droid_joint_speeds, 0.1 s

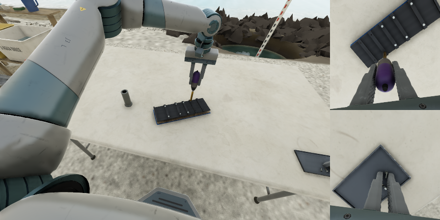R joints 74 87 -88 101 -94 76 63, 449 -617 775, 0 0 -100, -75 -67 0, 11. L joints 108 9 -110 78 109 -77 64, 672 -4 933, 3 0 -100, -1 100 0, 33. Torso joints 615. Base. Head 14 50. Camera 129 16 1335, 62 16 -77, 24 -97 0

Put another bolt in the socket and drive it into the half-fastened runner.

[0.00, 0.01, 0.00, 0.01, -0.01, -0.01, 0.01, 1.00, 0.00, 0.00, 0.00, 0.00, 0.00, 0.00, 0.00, 1.00, 0.000, 0.000, 0.000, 0.00, 0.00, 0.00]
